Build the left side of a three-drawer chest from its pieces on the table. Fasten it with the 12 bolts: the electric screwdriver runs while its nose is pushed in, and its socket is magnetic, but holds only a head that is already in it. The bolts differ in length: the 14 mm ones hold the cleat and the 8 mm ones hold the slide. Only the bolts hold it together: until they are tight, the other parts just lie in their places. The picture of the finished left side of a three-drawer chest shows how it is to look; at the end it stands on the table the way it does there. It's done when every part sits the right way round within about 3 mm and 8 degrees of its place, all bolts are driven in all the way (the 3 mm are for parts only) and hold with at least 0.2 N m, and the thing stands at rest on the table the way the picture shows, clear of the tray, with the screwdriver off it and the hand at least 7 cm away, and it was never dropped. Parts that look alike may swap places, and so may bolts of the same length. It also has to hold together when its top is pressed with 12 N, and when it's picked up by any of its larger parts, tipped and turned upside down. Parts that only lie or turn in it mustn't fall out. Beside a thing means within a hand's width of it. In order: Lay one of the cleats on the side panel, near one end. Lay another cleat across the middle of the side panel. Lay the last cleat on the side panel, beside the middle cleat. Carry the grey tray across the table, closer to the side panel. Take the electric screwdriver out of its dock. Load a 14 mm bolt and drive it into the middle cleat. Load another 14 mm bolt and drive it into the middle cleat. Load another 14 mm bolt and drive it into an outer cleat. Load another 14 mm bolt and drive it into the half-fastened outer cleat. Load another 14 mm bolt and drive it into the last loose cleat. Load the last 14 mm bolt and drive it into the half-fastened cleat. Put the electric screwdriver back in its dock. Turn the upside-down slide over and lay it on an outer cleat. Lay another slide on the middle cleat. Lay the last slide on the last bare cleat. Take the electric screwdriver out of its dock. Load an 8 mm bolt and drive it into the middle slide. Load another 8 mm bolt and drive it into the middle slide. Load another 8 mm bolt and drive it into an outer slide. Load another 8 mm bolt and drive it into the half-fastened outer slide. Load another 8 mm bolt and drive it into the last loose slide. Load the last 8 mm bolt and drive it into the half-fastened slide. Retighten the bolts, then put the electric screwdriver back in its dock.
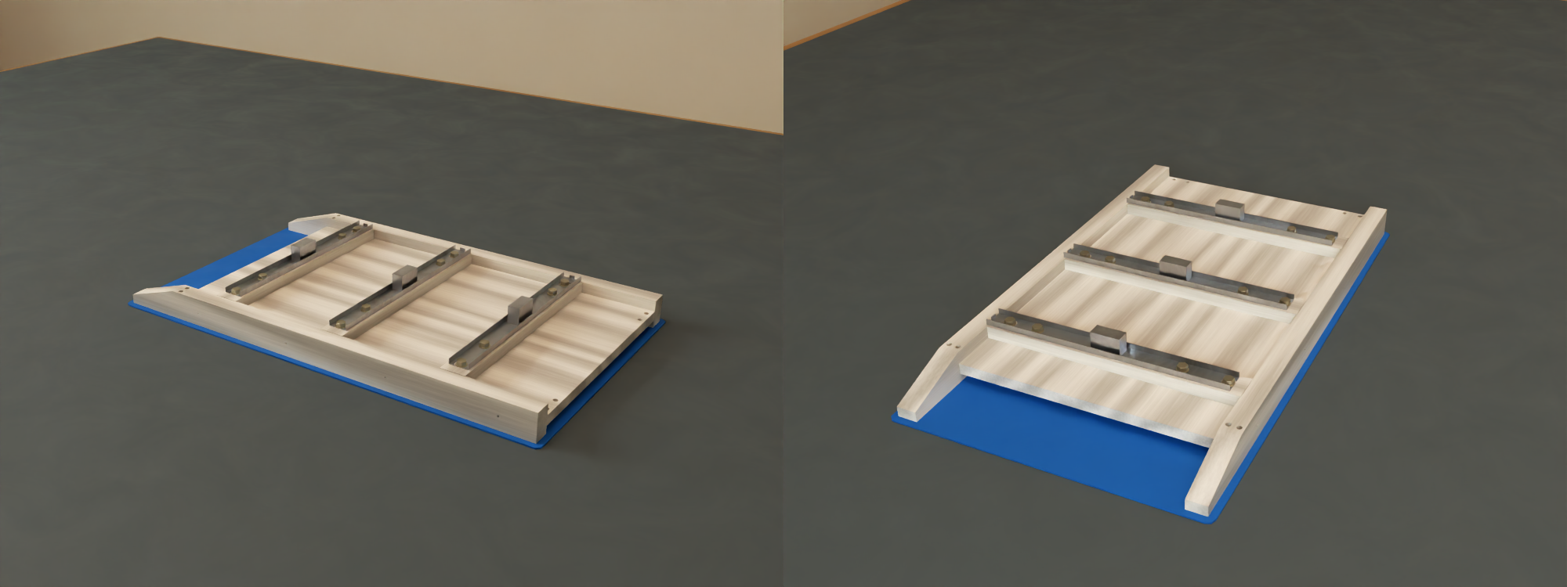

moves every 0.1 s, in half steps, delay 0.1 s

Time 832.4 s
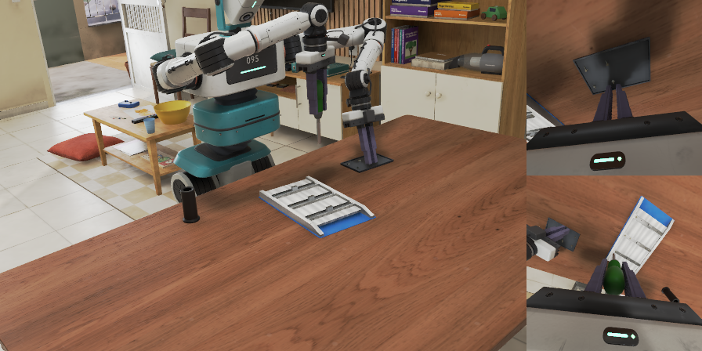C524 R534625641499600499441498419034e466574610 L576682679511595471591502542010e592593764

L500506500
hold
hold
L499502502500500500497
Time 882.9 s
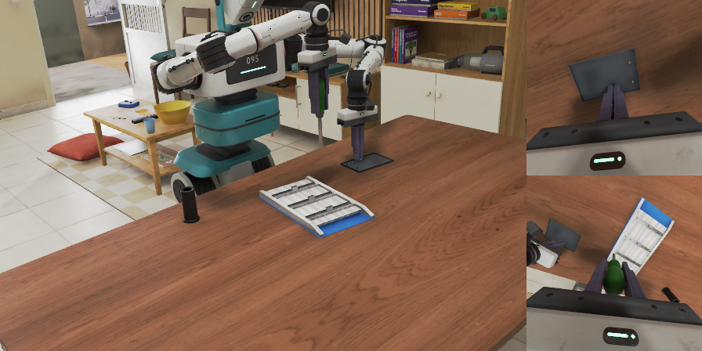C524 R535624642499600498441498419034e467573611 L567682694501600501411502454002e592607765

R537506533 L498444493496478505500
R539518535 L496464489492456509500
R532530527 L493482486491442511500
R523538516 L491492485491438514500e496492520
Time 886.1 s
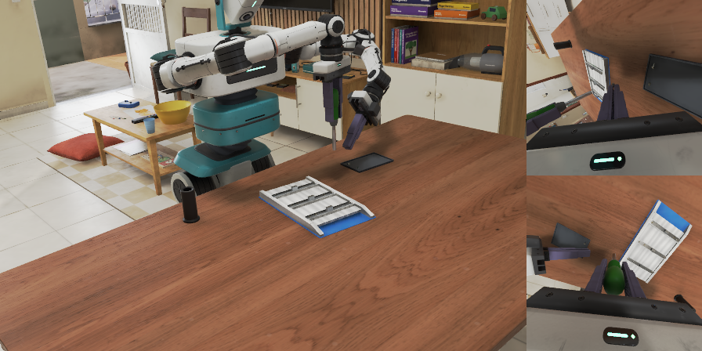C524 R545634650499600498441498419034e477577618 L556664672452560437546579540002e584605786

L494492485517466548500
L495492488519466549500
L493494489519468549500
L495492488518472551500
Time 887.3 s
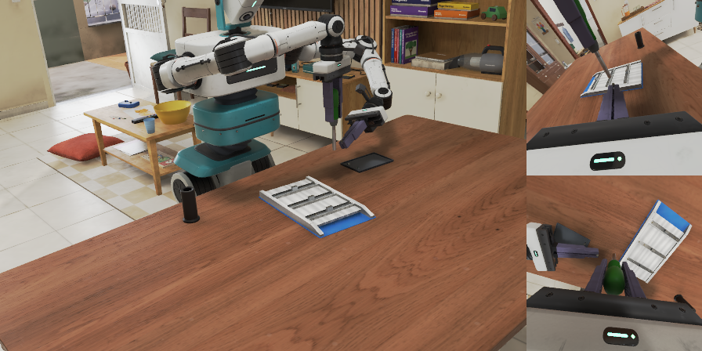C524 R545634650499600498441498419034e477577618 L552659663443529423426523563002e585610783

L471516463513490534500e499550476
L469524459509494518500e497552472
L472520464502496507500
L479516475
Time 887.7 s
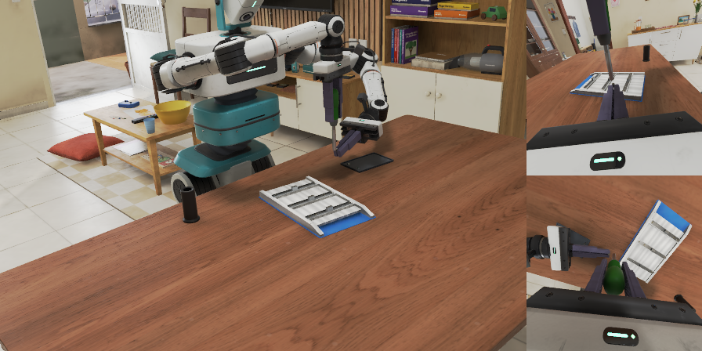C524 R545634650499600498441498419034e477578618 L546663654442523422420501560002e585621777

L489510485500500500500e499518489
hold
hold
hold
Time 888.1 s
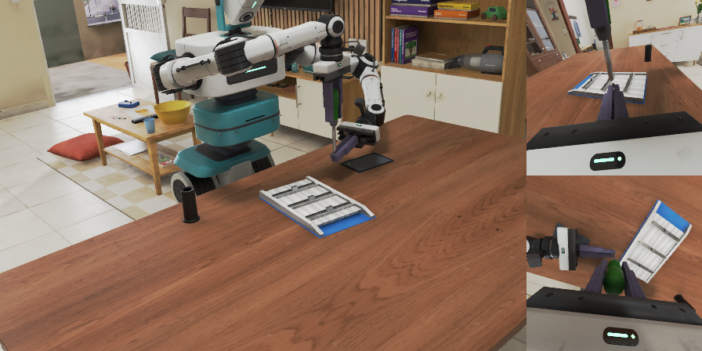C524 R545634650499600498441498419034e477578618 L543665652442523422420501559002e585625774

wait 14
R500502500
R499508502
R497512500 L500498500
R496510499
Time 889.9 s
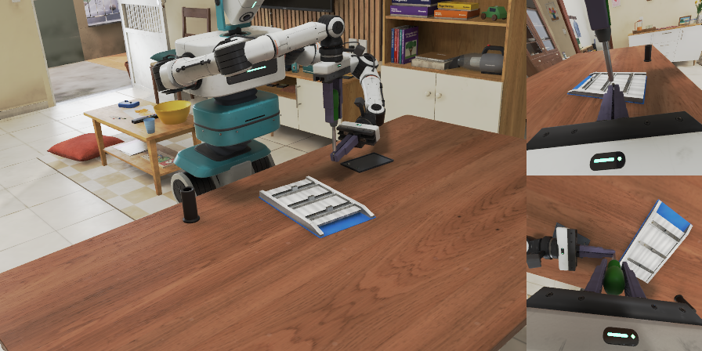C524 R545635650499600498441498419034e477578618 L543665652442523422420501559002e585625774

R497508500
R500506500
hold
R503502500
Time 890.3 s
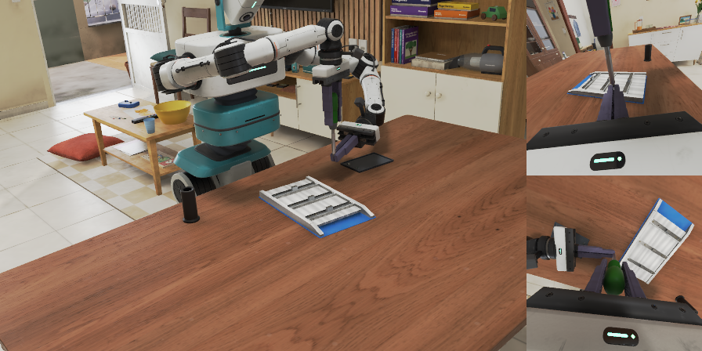C524 R545637650499600498441498419034e477579617 L544665652442523422420501559002e585625774

hold
R503502503
R499502504
hold
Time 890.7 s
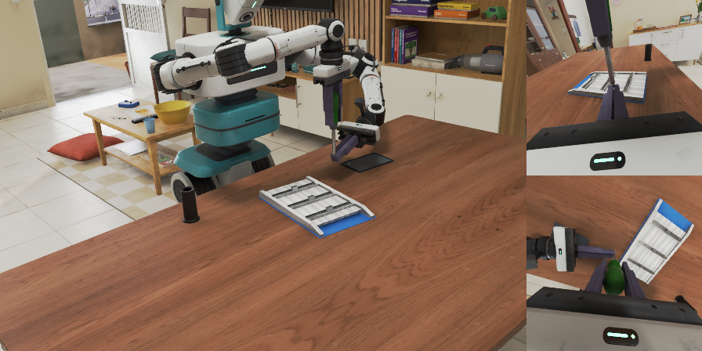C524 R545637650498600498442498419034e477579618 L544665652443524422420501559002e585625774

R497502503
R497504500
R497504500
R498502499
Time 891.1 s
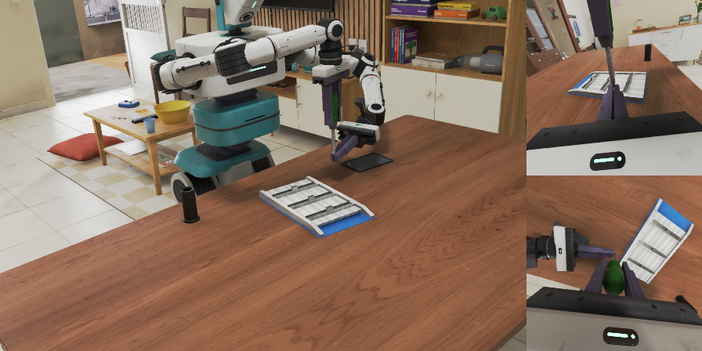C524 R545637651499600498441498419034e477579618 L543665652442523422420501560002e585625774

R500502497
R501502496
R503504497
hold
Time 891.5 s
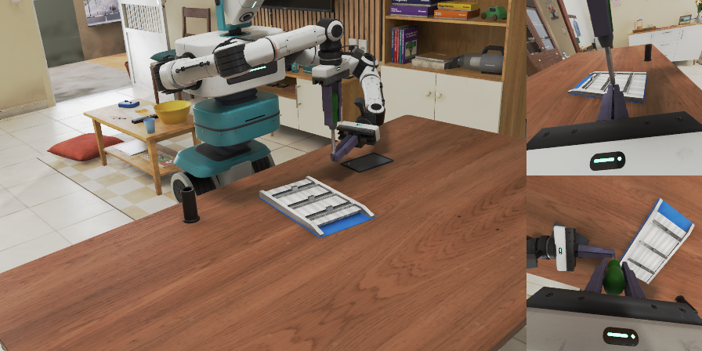C524 R545637650499600499442498419034e477579617 L543665652442523422420501559002e585625774

R502504501
R499506502
R499510502
R498514499
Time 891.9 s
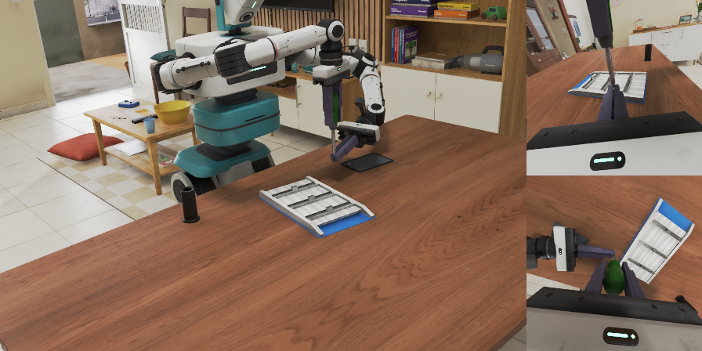C524 R545637650499600498441498419034e477579618 L544665652442523422420501559002e585625774

R500514500
hold
hold
R500504500
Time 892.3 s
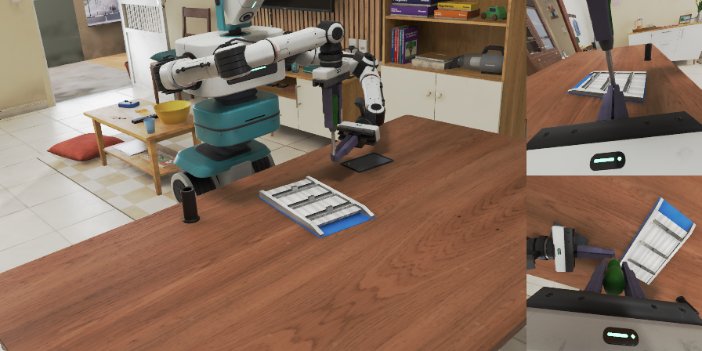C524 R545639650499600498442498419034e477580617 L544665652442524422420501560001e585624774

R500500500
R500496500
R502496501
hold
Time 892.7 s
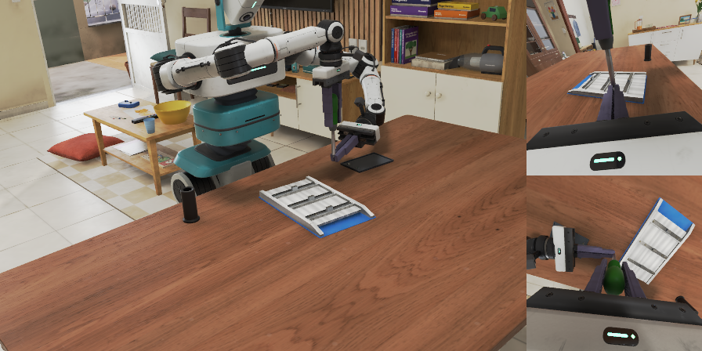C524 R545638650499600498441498419034e477580617 L544665652442523422420501560002e585625774

hold
hold
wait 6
L500500500500500500514
L498500499500500500509
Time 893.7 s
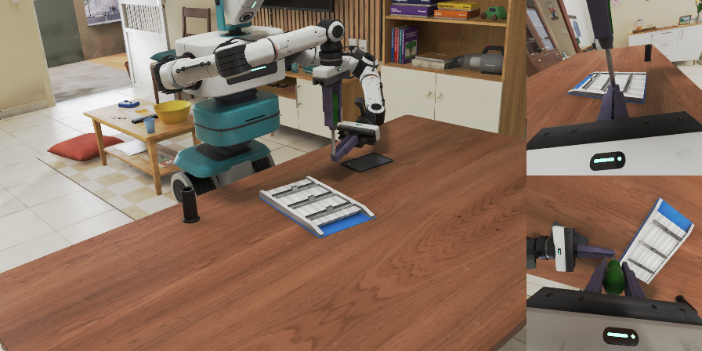C524 R545638650498600498441498419034e477579618 L544665652442523422420501559002e585625774

hold
L500500500
hold
hold
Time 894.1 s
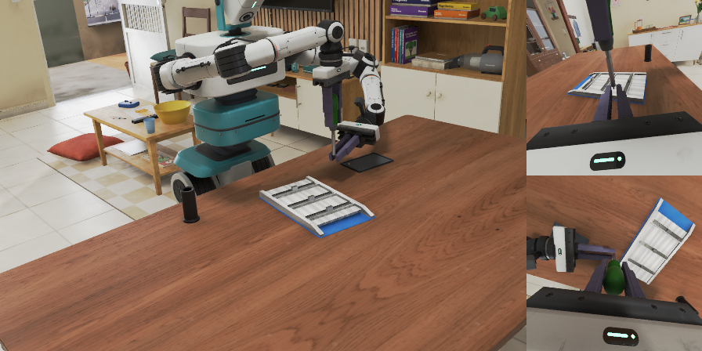C524 R545638651499600498441498419034e477580618 L543665652442523422420501559011e585625774

R498494499
R497484500
R499476502
R500474500
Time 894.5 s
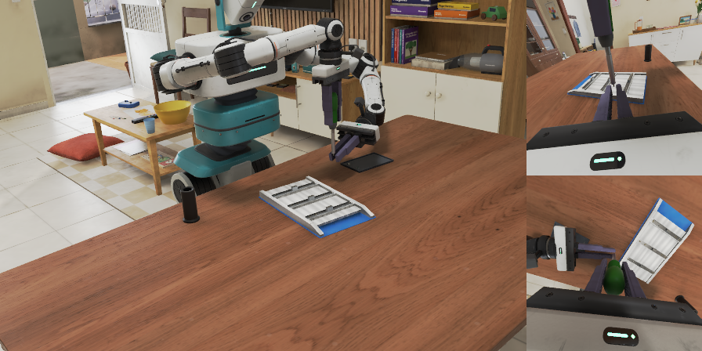C524 R545636650499600498441498419034e477579617 L543665652442523422420501559011e585625774

R500478500
hold
hold
hold
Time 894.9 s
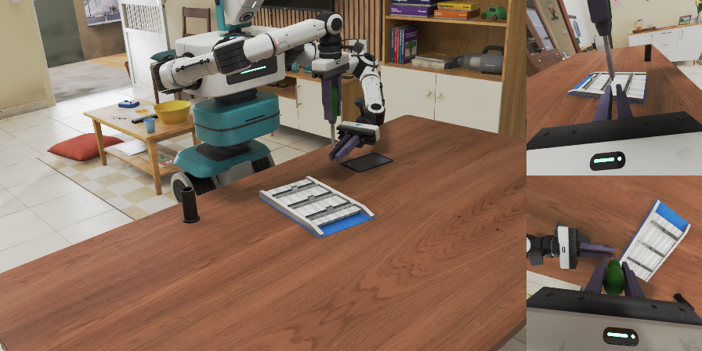C524 R545633650499600498441498419034e477577618 L543665652442523422420501559011e585625774

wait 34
R500498497
R500500490
R501504477 L502500504
R500508459 L508498509
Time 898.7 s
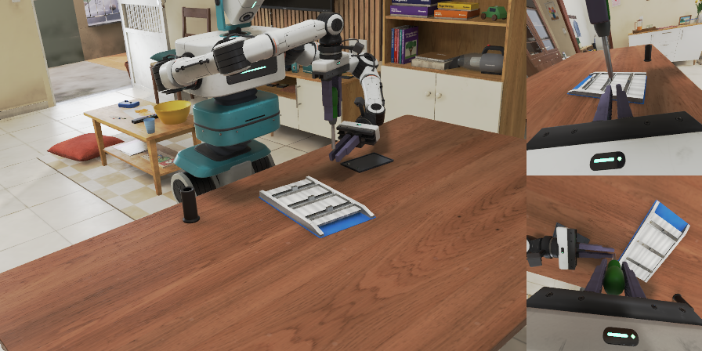C524 R545633650499600498442498419034e476577618 L543665652442523422420501559011e585625774

R500510440 L510496503501500498503e498500506
R501514423 L506498477507500495500e501510483
R503518414 L499502448511500493500
R503520412 L494506420512500492500
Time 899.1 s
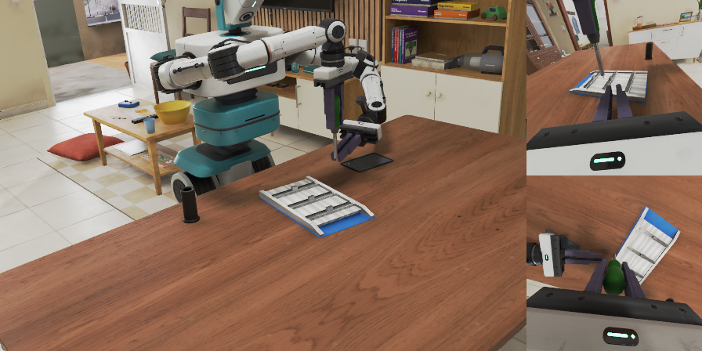C524 R545636635499600499441498419034e473580614 L545664649443527423420501560013e585625774

R503520412 L486510408513500490493
R503518412 L482512405513498487500
R500518412 L483512408513498487486
R498520418 L484510409513500490500
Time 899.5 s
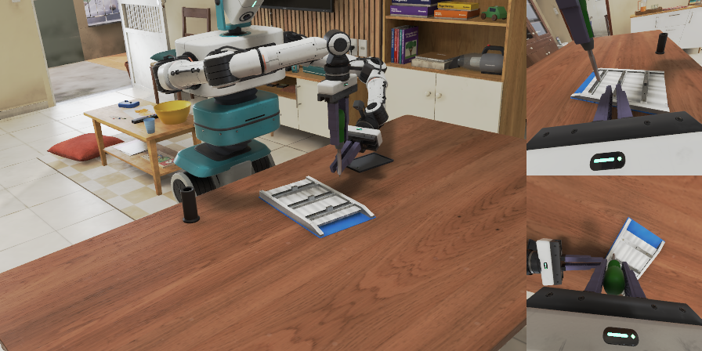C524 R546640617499600499441498419034e470583610 L542666632445537425420501560010e589625754

R499522429 L488512417512500492500
R500528450 L488520439509498492500
R499530473 L489528460
R499524489 L491538477
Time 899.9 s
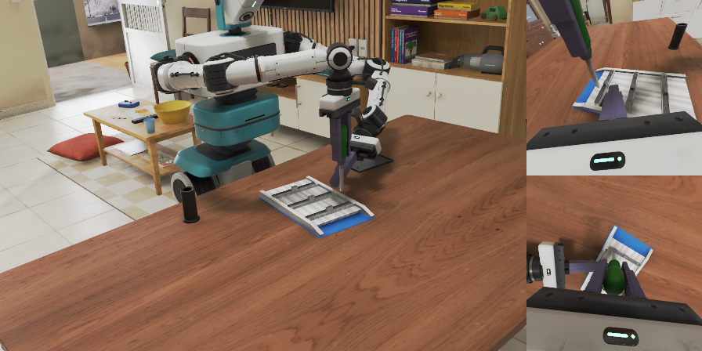C524 R545647602499600499441498419034e469587609 L538670613448547429420501560000e588621733

R501514496 L490542487
R500506500 L494532492
L495520496
L498508499
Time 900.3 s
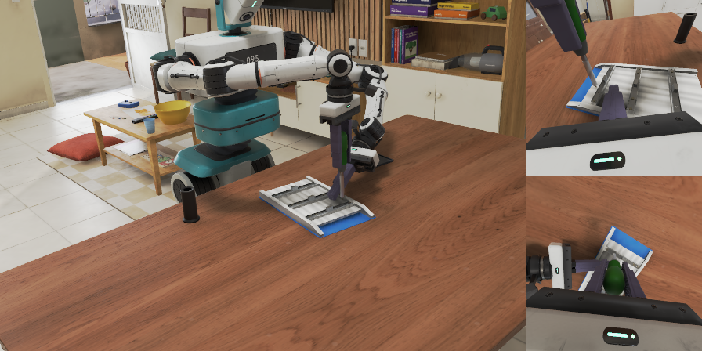C524 R545650600499600498441498419034e469589608 L537678610448547429420501559000e585626728

R502498501 L500502500501500498500
hold
hold
hold
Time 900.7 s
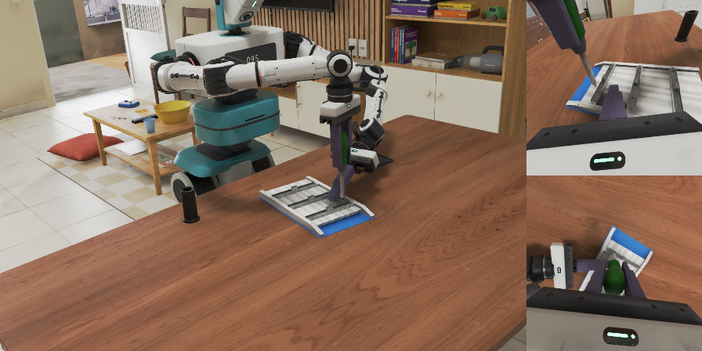C524 R545650601499600498441498419034e469589609 L537679610448548429420501559000e585626728

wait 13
L502502501
L505506504
L505508504
L502506501
L500506500
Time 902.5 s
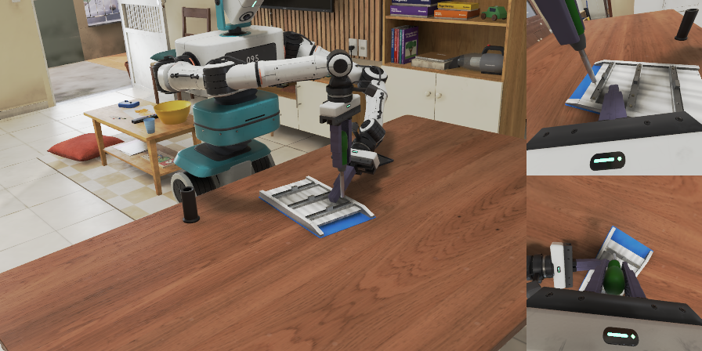C524 R545650601499600498441498419034e469589609 L537680611448548429420501559000e585627729

L499506502
L499508502500500500500
hold
hold
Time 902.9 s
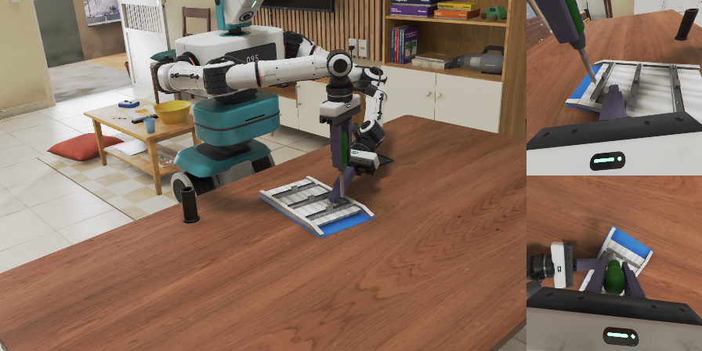C524 R545650601499600498441498419034e469589609 L537680610448547429420502559000e585628729

hold
hold
hold
hold
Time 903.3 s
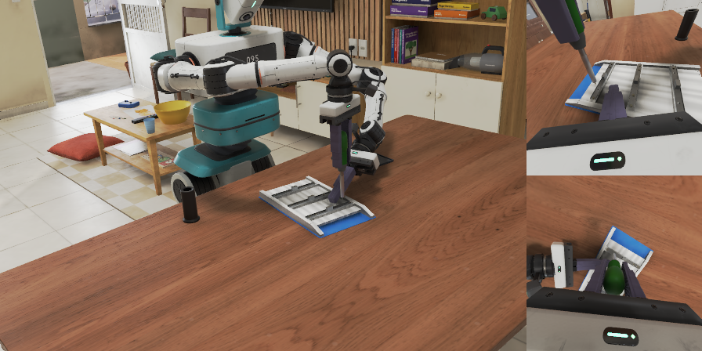C524 R545650601499600498441498419034e469589609 L537680610448547429420502559000e585628729

hold
Le485540511
hold
hold
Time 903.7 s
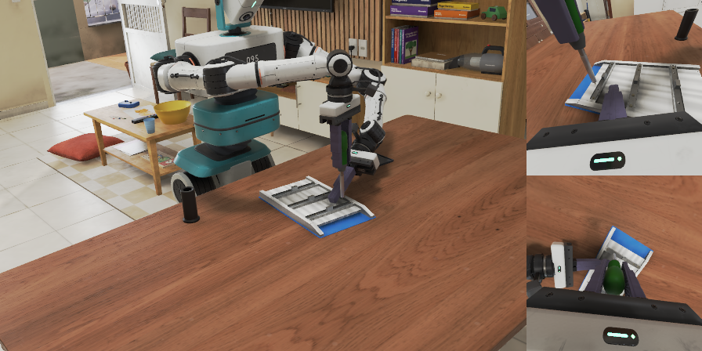C524 R545650601499600498441498419034e469589609 L537680610448547429420502560000e583632730

hold
hold
R500504500
R499510502
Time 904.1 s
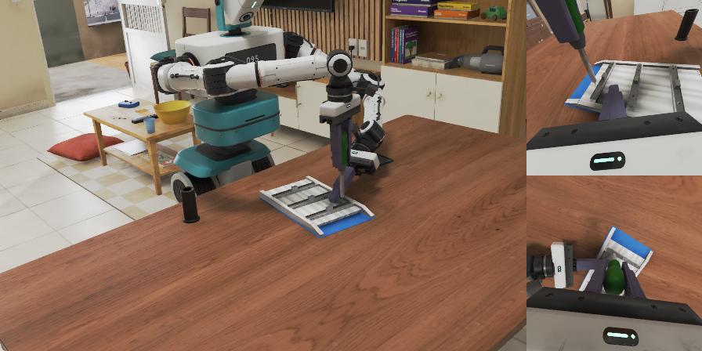C524 R545650601499600498441498419034e469589609 L537680610448547429420502559000e583633730

R499516502
R500518500
R500514500
R500510500
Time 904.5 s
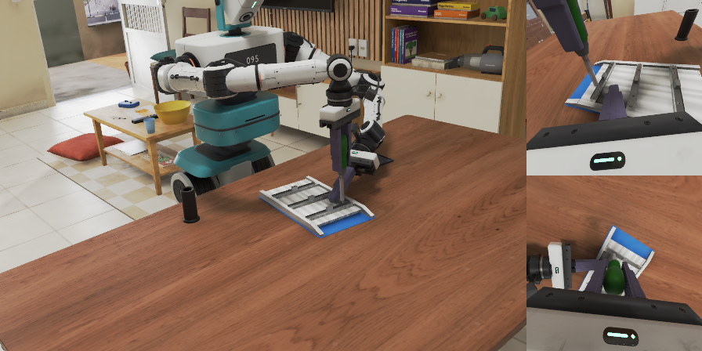C524 R545653601499600498441498419034e469590608 L537680610448547429420502559000e583633730

R500508500
R500508500
R502504501
hold
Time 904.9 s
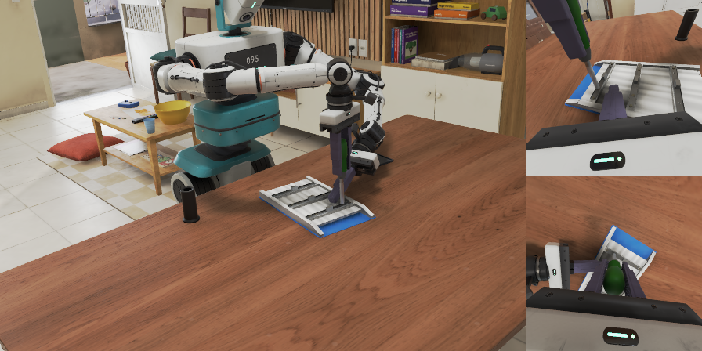C524 R545655601499600498442498419034e469592608 L537680610448547428420502559000e583633730

R500498500
L500506503
hold
hold
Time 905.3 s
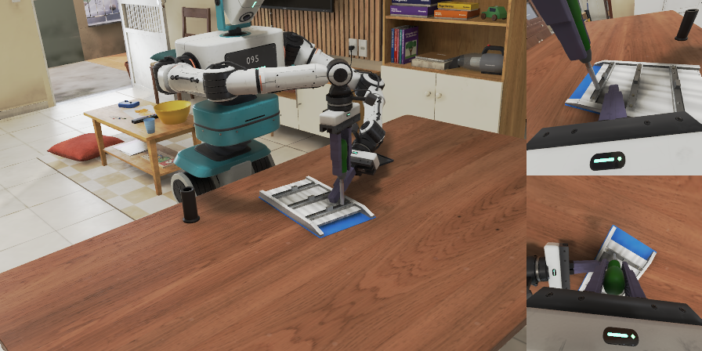C524 R545656601499600498441498419034e469592608 L537680610448547428420502559000e583633730

L500508500
hold
hold
R500504500
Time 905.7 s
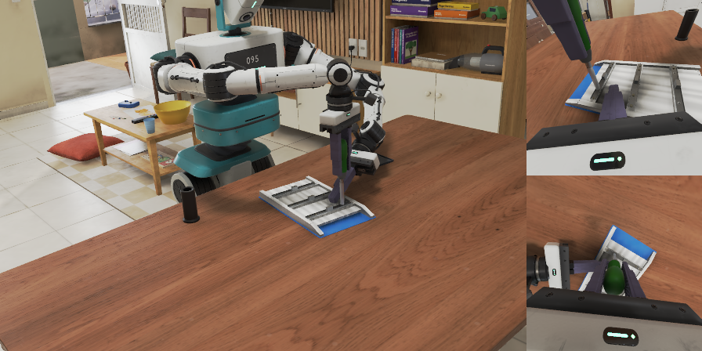C524 R545656601499600498441498419034e469592608 L537680610448547429420502559000e583633730

R500508500
R500512500
R500514500
hold
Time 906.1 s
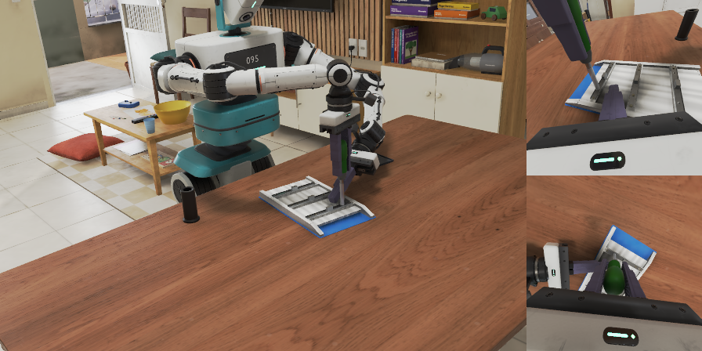C524 R545656601499600498441498419034e469592608 L537680610448547429420502559000e583633730

R502510501
R500510503
R499510502
hold
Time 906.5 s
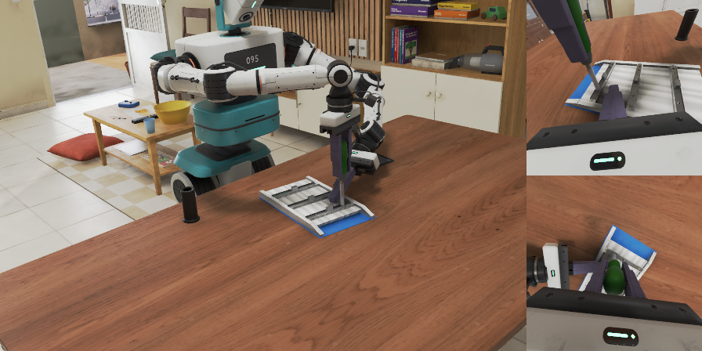C524 R545657601499600498441497419034e469592608 L537680610448547428420502559000e583633730

R498512499
hold
R500510497
R501510498
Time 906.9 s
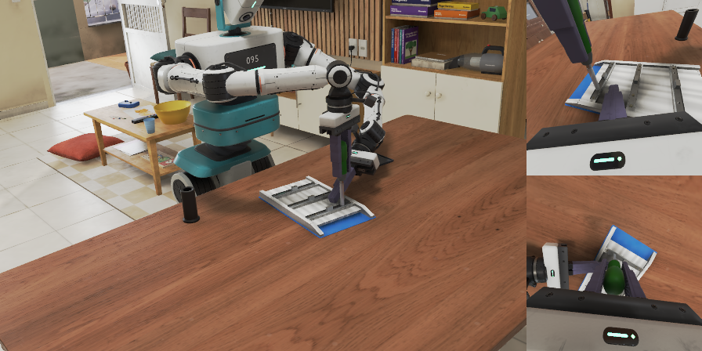C524 R545657601499600498442498419034e468592608 L537680610448547428420502559000e583633730

R501512498
R502512501
R502512501
hold
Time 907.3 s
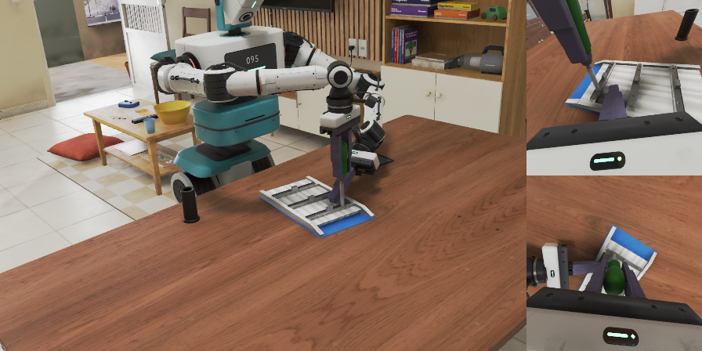C524 R545657601499600498441498419034e469593608 L537680610448547428420502559000e583633730

R500512500
hold
R500512500
hold
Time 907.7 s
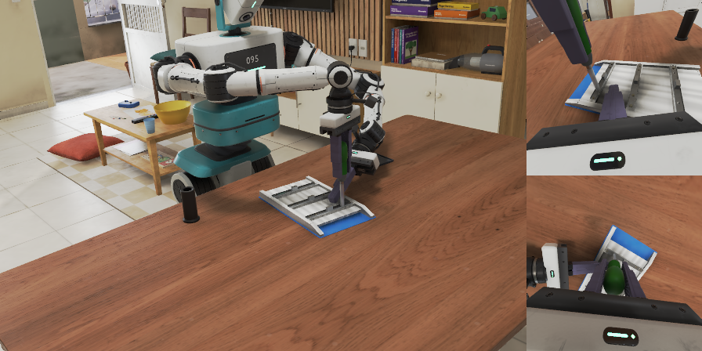C524 R545657601499600498441498419034e469593608 L537680610448547429420502559000e583633730

R500512500
hold
R500514500
hold
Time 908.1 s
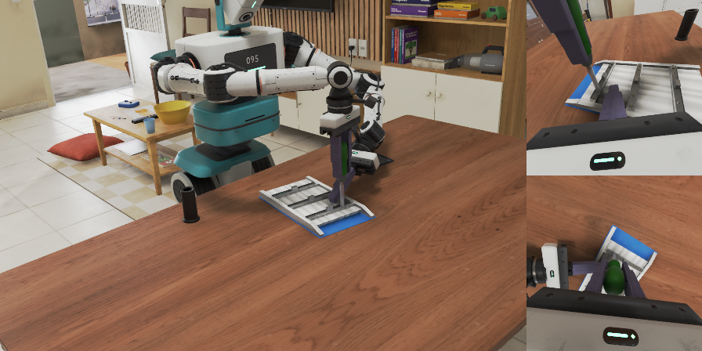C524 R545657601499600498441498419034e469593608 L537680610448547429420502559000e583633730

hold
hold
hold
hold
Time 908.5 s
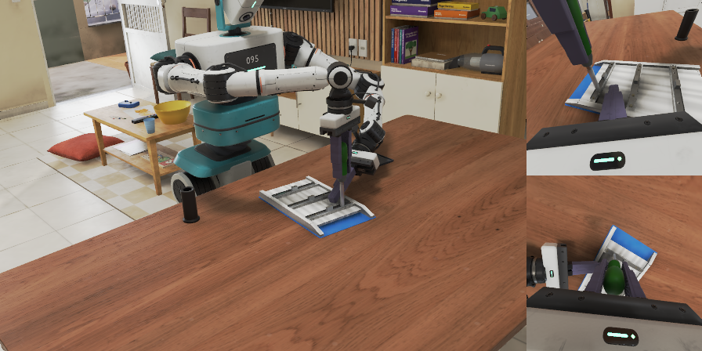C524 R545658601499600498442498419034e469593608 L537680610448547429420502559000e583633730

hold
R500514500
hold
hold
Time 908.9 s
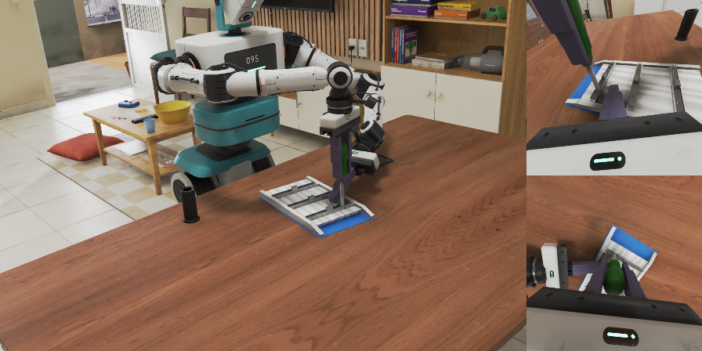C524 R545658601499600498442498419034e469593608 L537680610448547429420502559000e583633730

hold
L500510503
hold
hold
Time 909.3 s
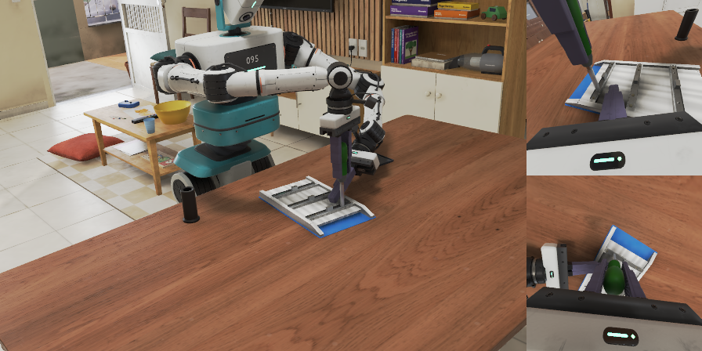C524 R545658601499600498441498419034e469593608 L537680610448547428420502559000e583633730

L500508500
L500510500
hold
Re498520499
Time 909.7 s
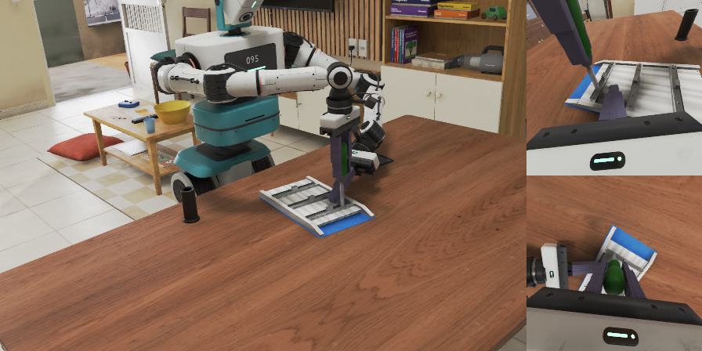C524 R545658601499600498441498419034e469593608 L537680610448547428420502559000e583633730

hold
hold
hold
hold
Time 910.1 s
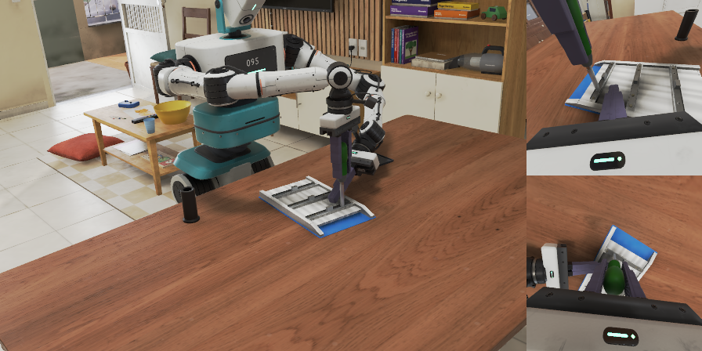C524 R545658601499600498441498419034e469595608 L537680610448547428420502559000e583634730

hold
R500510500
R500504500
R500502500
hold
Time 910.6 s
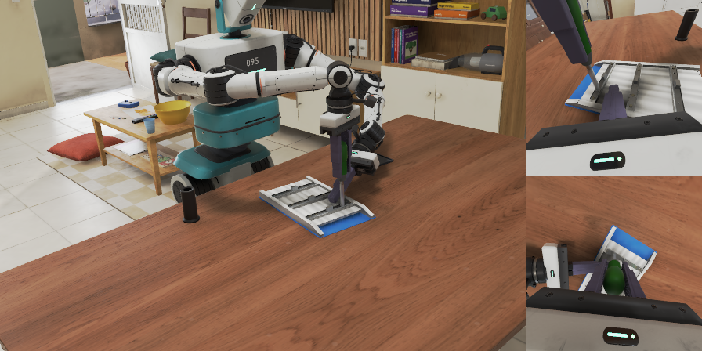C524 R545657601499600498441498419034e469594608 L537680610448547428420502559000e583634730

R501506498 L500508503
hold
hold
R502506501
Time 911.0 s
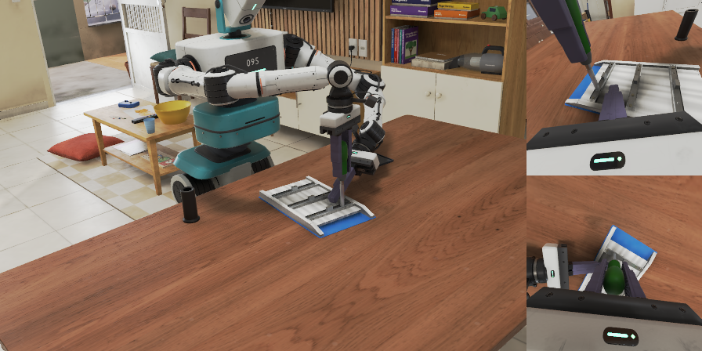C524 R545657601499600498441498419034e469594608 L537680611448547428420502559000e583634731

hold
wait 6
R500504500
R500498500
R502494501
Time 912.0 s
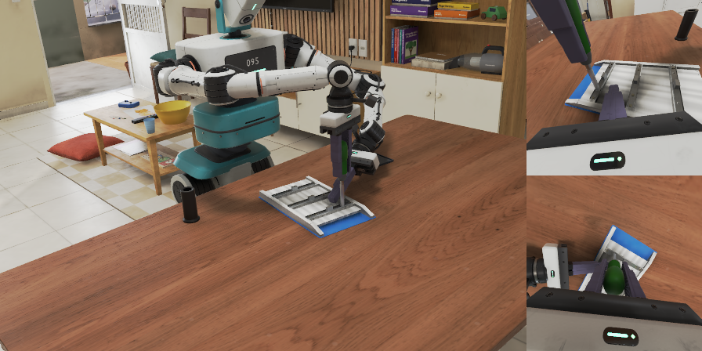C524 R545657601499600498441498419034e469594608 L537680611448547428420502559000e583634730

R502486501
R502480501
R500482500
R500492500 L500502500
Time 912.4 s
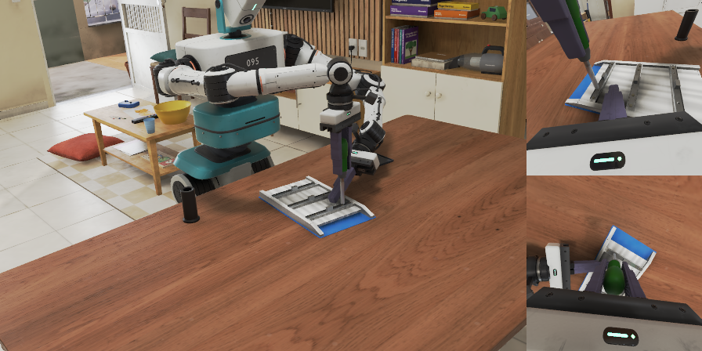C524 R545654601499600498441498419034e469593608 L537680610448547428420502559000e583634730

R500496500 L500490500
L500486500
hold
hold
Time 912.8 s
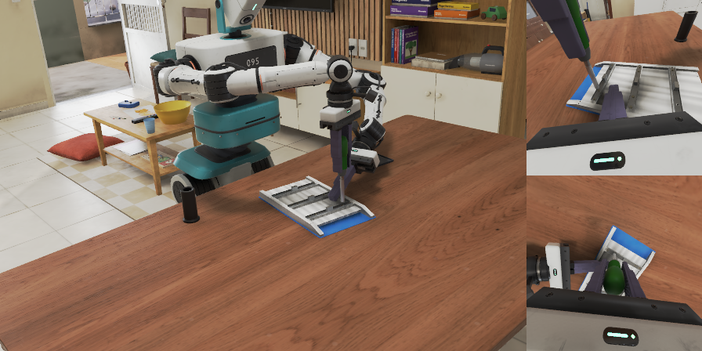C524 R545653601499600498441498419034e469592608 L537678610448548429420501559000e584633730

hold
hold
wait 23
R500496500 L500496500
R499486502 L502486501
